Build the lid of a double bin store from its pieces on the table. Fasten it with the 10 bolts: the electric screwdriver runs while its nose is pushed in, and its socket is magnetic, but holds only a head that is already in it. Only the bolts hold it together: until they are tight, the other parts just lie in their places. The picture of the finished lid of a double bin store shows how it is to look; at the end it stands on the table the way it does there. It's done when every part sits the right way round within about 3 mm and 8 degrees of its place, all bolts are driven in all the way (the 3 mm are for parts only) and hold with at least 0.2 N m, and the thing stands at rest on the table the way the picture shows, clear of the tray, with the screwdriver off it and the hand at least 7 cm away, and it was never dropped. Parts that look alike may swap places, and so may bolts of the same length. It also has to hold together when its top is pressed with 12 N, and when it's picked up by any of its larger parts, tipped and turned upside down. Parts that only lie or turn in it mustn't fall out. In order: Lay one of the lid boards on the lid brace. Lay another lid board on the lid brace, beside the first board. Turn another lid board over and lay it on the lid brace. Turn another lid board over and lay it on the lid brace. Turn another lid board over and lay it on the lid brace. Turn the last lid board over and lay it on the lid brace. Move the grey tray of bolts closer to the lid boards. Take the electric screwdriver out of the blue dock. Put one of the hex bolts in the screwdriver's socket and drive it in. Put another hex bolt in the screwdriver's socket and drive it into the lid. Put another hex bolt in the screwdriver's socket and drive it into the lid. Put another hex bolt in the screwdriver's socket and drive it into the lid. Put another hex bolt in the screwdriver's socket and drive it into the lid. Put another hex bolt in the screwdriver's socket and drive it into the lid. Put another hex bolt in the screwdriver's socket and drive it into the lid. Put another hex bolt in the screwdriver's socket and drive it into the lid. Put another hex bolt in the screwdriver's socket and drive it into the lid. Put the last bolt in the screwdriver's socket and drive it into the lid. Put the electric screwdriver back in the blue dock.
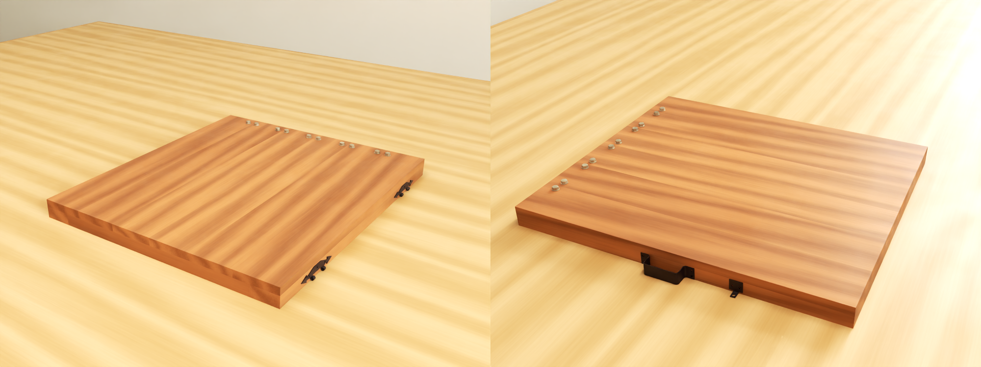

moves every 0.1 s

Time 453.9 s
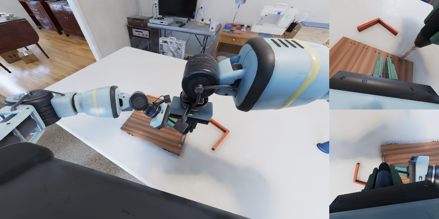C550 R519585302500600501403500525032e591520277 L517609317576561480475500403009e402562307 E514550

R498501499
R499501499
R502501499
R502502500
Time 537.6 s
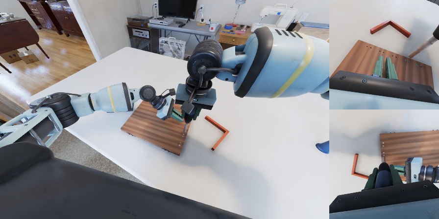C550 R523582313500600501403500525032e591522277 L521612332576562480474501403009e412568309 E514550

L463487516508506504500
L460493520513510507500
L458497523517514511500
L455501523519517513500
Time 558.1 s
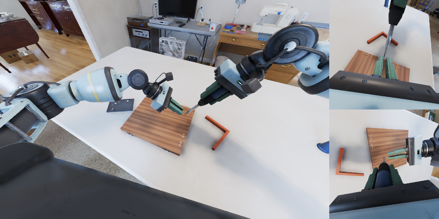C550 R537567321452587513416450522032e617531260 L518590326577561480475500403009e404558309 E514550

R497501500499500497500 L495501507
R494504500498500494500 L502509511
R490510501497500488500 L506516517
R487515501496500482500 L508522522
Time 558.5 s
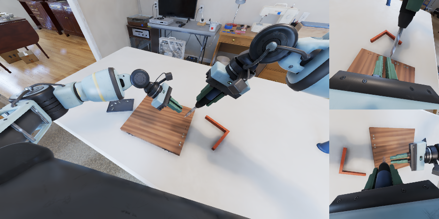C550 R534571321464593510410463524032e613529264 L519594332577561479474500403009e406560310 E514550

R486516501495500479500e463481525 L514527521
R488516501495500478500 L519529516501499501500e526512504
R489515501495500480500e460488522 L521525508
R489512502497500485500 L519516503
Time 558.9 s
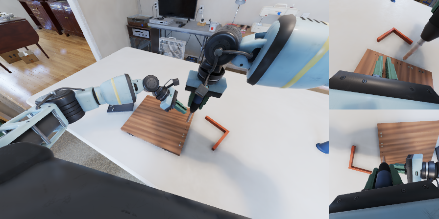C550 R528579322494600502403494525032e596522275 L527606338576561480475500403009e417566311 E514550

R492517500497500491500 L514517498
R496511501 L509508499500500500500
R499506500 L505503499
R500502499500500500500 L502501499
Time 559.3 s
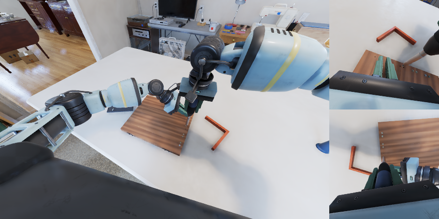C550 R527583322500600500403499525032e590524278 L531610337576561480475500403009e421568311 E514550

hold
hold
hold
hold
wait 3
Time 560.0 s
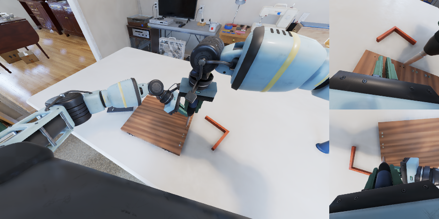C550 R527583322500600500403500525032e590524278 L531610337576562480475500403009e422568311 E514550

hold
R500499500
hold
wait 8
R499502496
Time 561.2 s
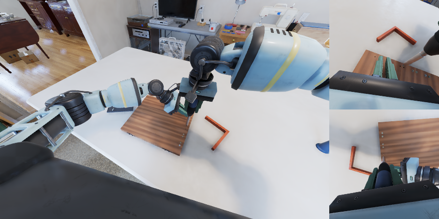C550 R527583322500600500403500525032e590524278 L531610337576562480475500403009e422568311 E514550

R498505493
R498506494
R499505497
R500503499
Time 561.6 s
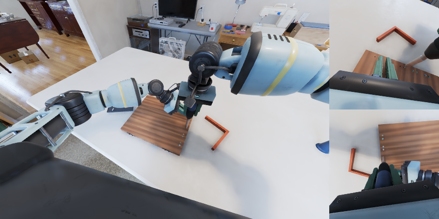C550 R526586320500600500403500525032e591525278 L531610337576562480475500403009e422568311 E514550

R500501500
R499500500
R499500499
R500500499
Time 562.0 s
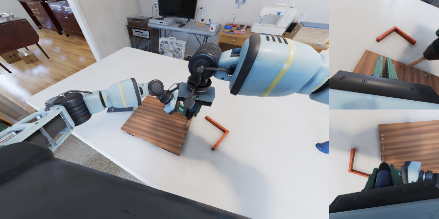C550 R526587320500600500403500525032e590525278 L531610337576562480475500403009e421568311 E514550

R502500499
R501500501
R498500502
R498499499
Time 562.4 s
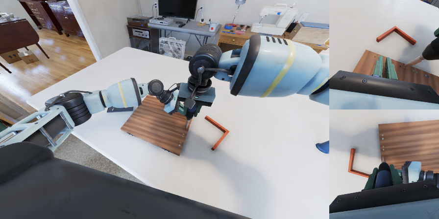C550 R526587320500600500403500525032e590526278 L531610337576562480475500403009e421568311 E514550

R499499497
R501499499
R502499502
R500499501
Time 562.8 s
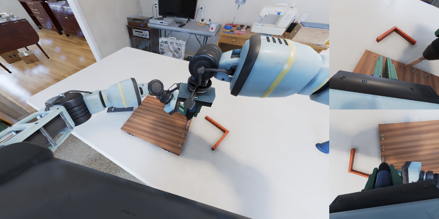C550 R526587320500600500403500525032e591525278 L531610337576562480475500403009e421568311 E514550

R497499500
R498499499
R501499499
R501501499
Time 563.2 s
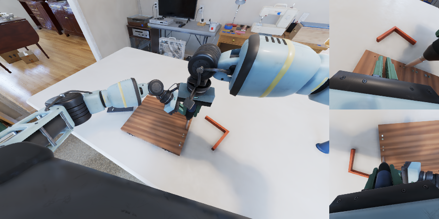C550 R526587320500600500403500525032e591525278 L531610337576562480475500403009e422568311 E514550

R500501500
hold
R500500500
hold
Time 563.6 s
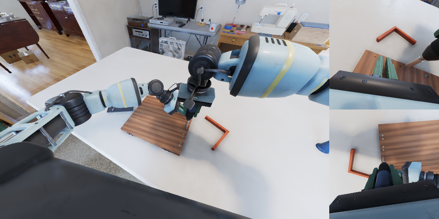C550 R526587320500600500403500525032e591526278 L531610337576562480475500403009e422568311 E514550

hold
hold
hold
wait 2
R500500500 L500502500
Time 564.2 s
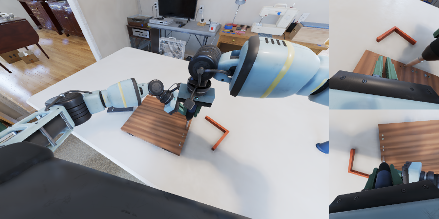C550 R526587320500600500403500525032e591526278 L531610337576562480475500403009e421568311 E514550

R500503500 L500507500
R500506500 L500511499
R500506500 L500511499
R500505500 L500509499
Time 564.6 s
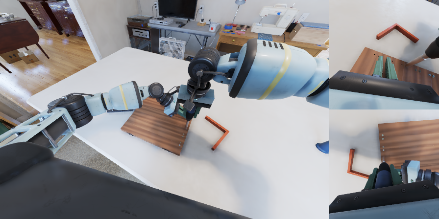C550 R526589320500600500403500525032e591527278 L531614337576561480475500403009e422570311 E514550

R500507500 L500507500
R500507500 L500505500
hold
hold
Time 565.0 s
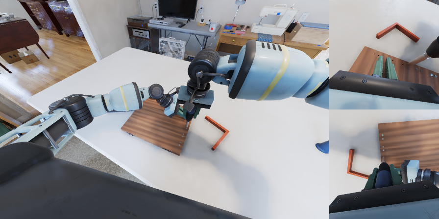C550 R526590320500600501403500525032e591527278 L531615337577561480475500403009e422571310 E514550

R500506500
hold
hold
hold
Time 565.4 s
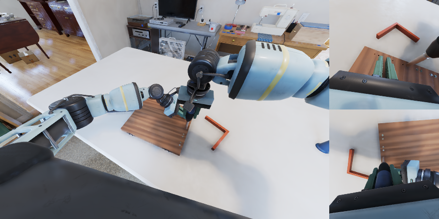C550 R526590320500600501403500525032e591527278 L531615337577561480475500403009e422571310 E514550

hold
hold
hold
R500506500
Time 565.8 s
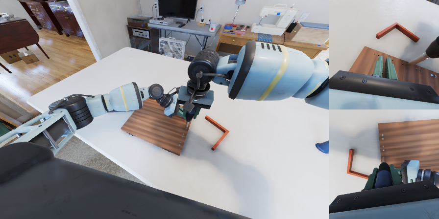C550 R526590320500600501403500525032e591527278 L531615337577561480475500403009e422571310 E514550

hold
hold
hold
hold
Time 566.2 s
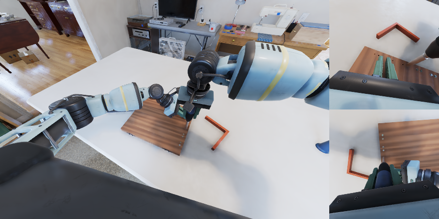C550 R526590320500600501403500525032e591528278 L531615337577561480475500403009e422571310 E514550

hold
hold
hold
R500506500
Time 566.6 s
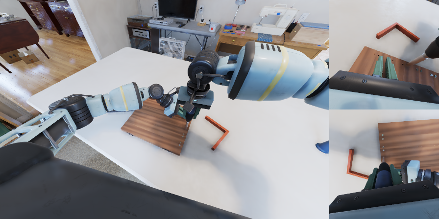C550 R526590320500600501403500525032e591528278 L531615337577561480475500403009e422571310 E514550

hold
hold
hold
hold
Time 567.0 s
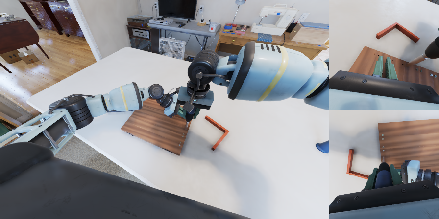C550 R526591320500600501403500525032e591528278 L531615337577561480475500403009e422571310 E514550

R500506500
hold
hold
hold
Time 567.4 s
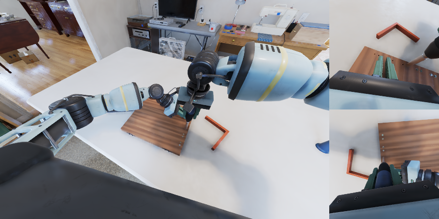C550 R526591320500600501403500525032e591528278 L531615337577561480475500403009e422571310 E514550

hold
hold
hold
hold
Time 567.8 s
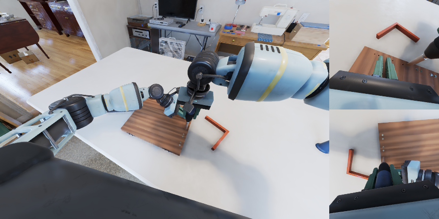C550 R526591320500600501403500525032e591528278 L531615337577561480475500403009e422571310 E514550

hold
hold
R500505500
hold
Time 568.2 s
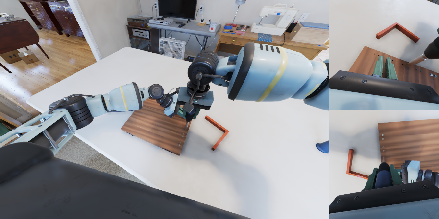C550 R526591320500600501403500525032e591528278 L531615337577561480475500403009e422571310 E514550

hold
hold
hold
hold
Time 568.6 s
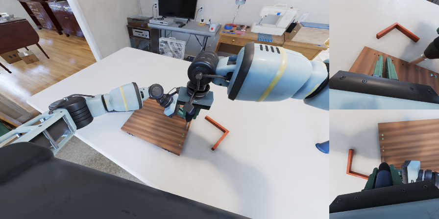C550 R526591320500600501403500525032e591528278 L531615337577561480475500403009e422571310 E514550

hold
hold
hold
hold
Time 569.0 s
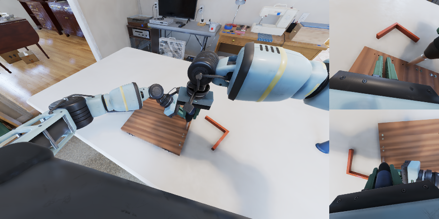C550 R526591320500600501403500525032e591528278 L531615337577561480475500403009e422571310 E514550

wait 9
R500503500
R500497500
R500491499
R500485500e499489498
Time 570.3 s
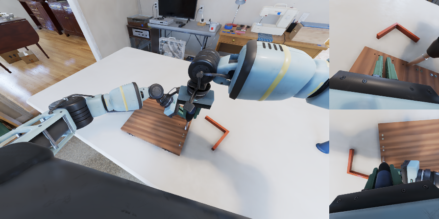C550 R526589320500600501403500525032e591528278 L531615337577561480475500403009e422572310 E514550

R500479500 L498502500e499499502
R500484500e499490499 L493498501
R501491498 L485493503e486498503
R499490501e499493499 L476485509500500502500
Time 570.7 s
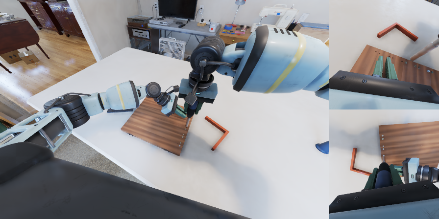C550 R526582319500600500403500525032e591523277 L526613338576562480475500403009e419569310 E514550

R500500499 L466487510500499504500
L460485515501498507500
L456497515499498511500
L455499517500497513500
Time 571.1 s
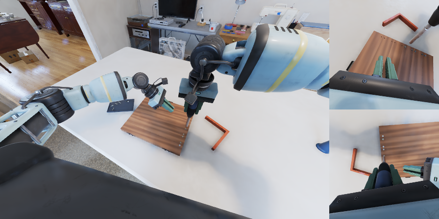C550 R526582320500600500403500525032e591523277 L508609345568571482478497402009e409563310 E514550

L452502517500496516500
L451501518500496517500
L451501519501495518500e488478501
L451501518501495519500
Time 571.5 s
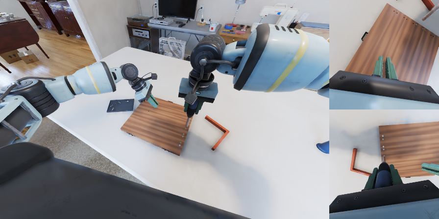C550 R526582319500600500403500525032e591522277 L487609353549586488487494401009e402554309 E514550

L451500517502495519500
L451500518502494518500
L451501518502494518500
L451501519503494518500e496486500
